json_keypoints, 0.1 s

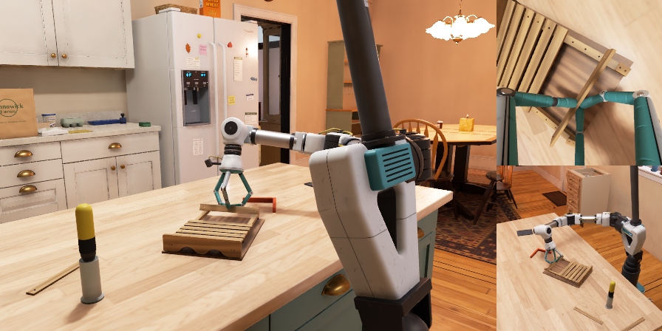R 664 -174 27, -17 26 -95, 49 -81 -31, 3, tips 0 -10 165, 6 4 165, -6 4 165. Base. Camera -248 645 446, 69 -69 -20, -71 -70 -1
{"arm": {"points": [684.3, -205.3, 141.4, 658.7, -164.1, 31.0, 670.2, -183.0, 23.7], "thumb": [0.0, -9.7, 165.3], "index": [5.7, 4.5, 165.2], "middle": [-5.7, 4.4, 165.1]}, "base": [0.0, 0.0, 0.000]}

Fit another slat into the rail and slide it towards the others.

{"arm": {"points": [671.1, -183.5, 148.5, 664.5, -172.8, 28.8, 674.9, -189.9, 28.3], "thumb": [0.0, -5.0, 163.1], "index": [3.1, 1.5, 163.4], "middle": [-2.7, -0.6, 163.1]}, "base": [-0.1, -0.1, 0.000]}
